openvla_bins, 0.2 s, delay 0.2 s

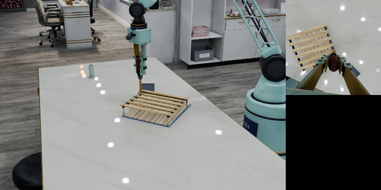R -13 -143 1886, 3 92 40, -57 -31 76, 32. Base. Camera 786, -1 -93 -38

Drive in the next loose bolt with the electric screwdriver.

128 129 128 128 104 119 21 128 128 128
